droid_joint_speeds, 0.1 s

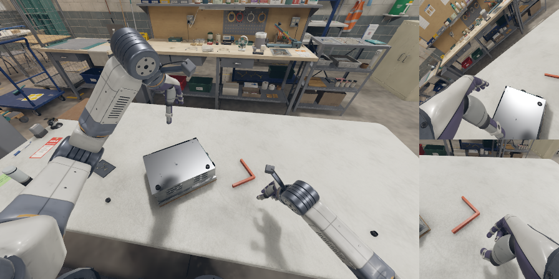R joints 12 39 -35 123 20 -82 90, 458 -156 865, 2 47 -88, 82 -52 -25, 15, tips 15 26 124, 15 68 126, 6 44 74, -10 40 66, -22 39 59. L joints 65 33 -32 114 47 -115 44, 548 193 1180, 0 0 -100, -100 0 0, 96, tips 15 12 123, 21 -106 124, 4 -106 125, -13 -107 122, -28 -104 102. Torso joints 751. Base. Camera 131 12 1466, 71 11 -69, 15 -99 0

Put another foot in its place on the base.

[-0.23, 0.31, 0.33, -0.01, 0.06, -0.11, 0.18, 0.84, 0.000, 0.000, 0.000, 0.000, 0.000, 0.000, 0.000, 0.000, 0.000, 0.000, 0.000, 0.000, 0.000, 0.000, 0.000, 0.00, 0.01, 0.01, 0.01, 0.01, 0.00, 0.00, 0.00, 0.000, 0.000, 0.000, 0.000, 0.000, 0.000, 0.000, 0.000, 0.000, 0.000, 0.000, 0.000, 0.000, 0.000, 0.000, 0.000, 0.000, 0.000, 0.00]
